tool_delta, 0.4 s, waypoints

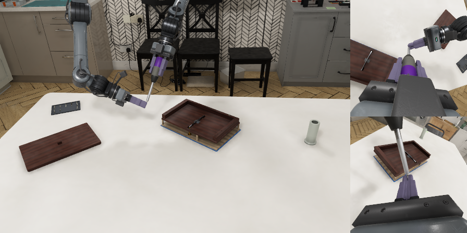R -170 671 1153, 88 47 -6, 18 -45 -87, 2. L -108 554 1228, -34 80 -49, -88 -9 46, 35. Base. Camera 812, -3 54 84, 100 5 0

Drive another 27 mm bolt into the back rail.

R502500501500501500512 L501501501500500500490
